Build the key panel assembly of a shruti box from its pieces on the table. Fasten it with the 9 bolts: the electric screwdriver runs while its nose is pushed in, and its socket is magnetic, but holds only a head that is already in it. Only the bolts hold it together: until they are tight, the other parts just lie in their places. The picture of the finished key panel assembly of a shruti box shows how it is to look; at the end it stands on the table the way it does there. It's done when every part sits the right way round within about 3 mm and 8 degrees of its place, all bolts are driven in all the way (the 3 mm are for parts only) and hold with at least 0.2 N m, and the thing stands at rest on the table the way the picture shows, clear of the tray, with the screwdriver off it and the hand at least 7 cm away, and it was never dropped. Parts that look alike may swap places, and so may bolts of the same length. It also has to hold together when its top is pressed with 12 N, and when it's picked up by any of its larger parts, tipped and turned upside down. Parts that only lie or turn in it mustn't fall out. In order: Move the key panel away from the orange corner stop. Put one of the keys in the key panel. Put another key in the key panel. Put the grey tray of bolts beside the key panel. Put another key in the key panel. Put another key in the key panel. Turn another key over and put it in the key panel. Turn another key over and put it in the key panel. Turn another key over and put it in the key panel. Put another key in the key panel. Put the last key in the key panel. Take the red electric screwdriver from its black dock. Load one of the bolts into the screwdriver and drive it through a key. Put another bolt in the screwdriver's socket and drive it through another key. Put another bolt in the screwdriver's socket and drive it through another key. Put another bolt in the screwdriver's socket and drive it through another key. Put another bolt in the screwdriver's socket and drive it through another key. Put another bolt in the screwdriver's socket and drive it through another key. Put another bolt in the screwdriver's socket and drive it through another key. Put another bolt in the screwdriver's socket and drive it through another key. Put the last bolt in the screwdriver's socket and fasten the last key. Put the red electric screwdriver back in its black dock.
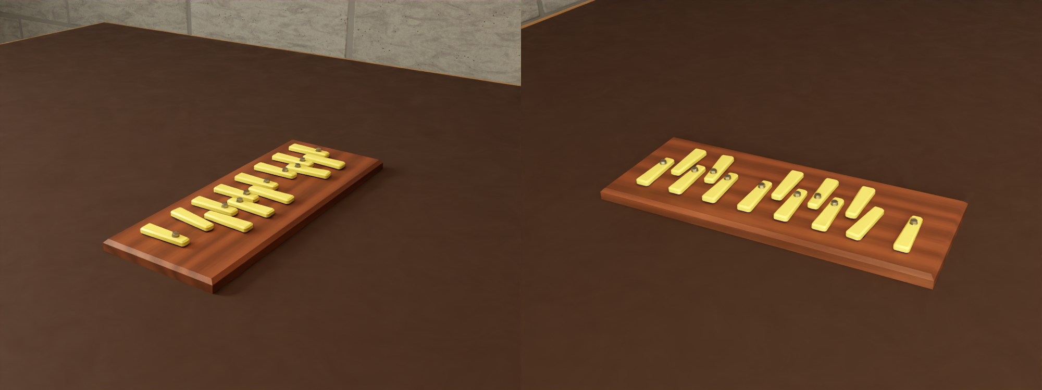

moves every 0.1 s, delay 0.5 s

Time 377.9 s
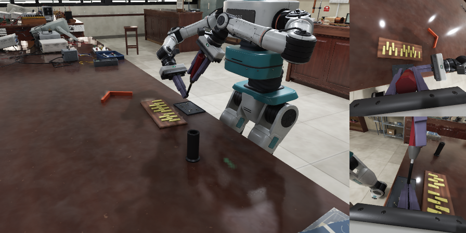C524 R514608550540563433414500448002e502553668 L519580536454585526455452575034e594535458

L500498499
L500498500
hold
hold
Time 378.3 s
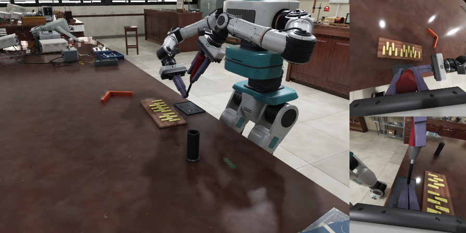C524 R514607550541562433414500448001e502553668 L519579536454585526455452575033e594535458

hold
hold
hold
hold
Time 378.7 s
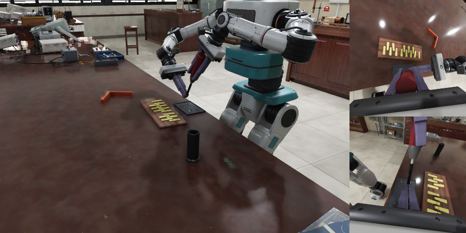C524 R514607549541562433415500448001e502553668 L520579535454585526455452575033e595534458

hold
hold
hold
hold
R500499500499500500514
R501500499
R501500499
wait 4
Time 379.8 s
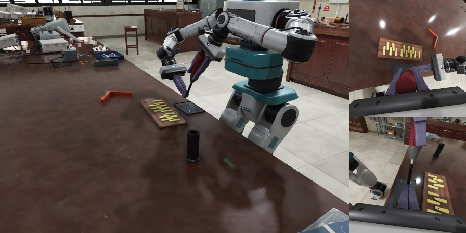C524 R514607549541562433415500448001e502553668 L520579535454585526455452575033e595534458

hold
hold
hold
hold
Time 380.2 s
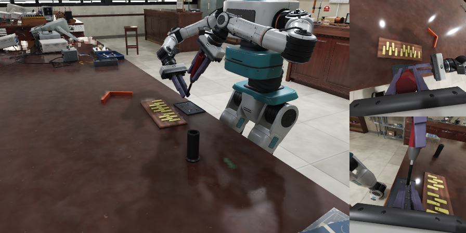C524 R515607549541561432415499448015e502554668 L520579535454585527455452575033e595534458

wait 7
R499498502 L502495498
R498497504 L502491497
R496496506 L497488500498502500500
R494497507500500500503 L489488504496504499500
